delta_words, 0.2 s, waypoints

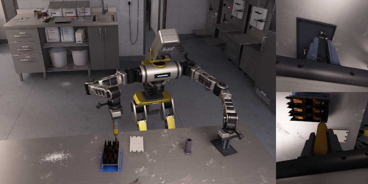R -130 880 1187, 0 100 0, -30 0 95, 30. L 532 1063 1217, 0 100 0, -95 0 -32, 18. Base. Camera 1864, 0 49 87, 100 0 0

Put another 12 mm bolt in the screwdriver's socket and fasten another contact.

R down 5 near 1 tipaway 0 close 30 L right 0 tipaway 0 B500500500
